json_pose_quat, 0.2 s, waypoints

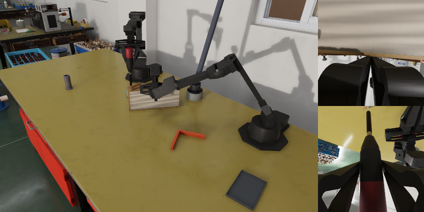R 382 -123 288, 51 55 -66, -74 68 -1, 36. L 276 -64 135, -56 -77 -31, 81 -59 -1, 0. Camera 1002 781 664, -58 -64 -50, -74 67 1
{"right": {"position": [0.382, -0.123, 0.288], "rotation": [0.379, -0.368, 0.833, 0.165], "gripper": 0.036}, "left": {"position": [0.276, -0.064, 0.135], "rotation": [0.263, 0.720, 0.368, -0.526], "gripper": 0.000}}

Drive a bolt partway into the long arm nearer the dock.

{"right": {"rotation": [0.379, -0.368, 0.833, 0.164], "gripper": 0.026}}
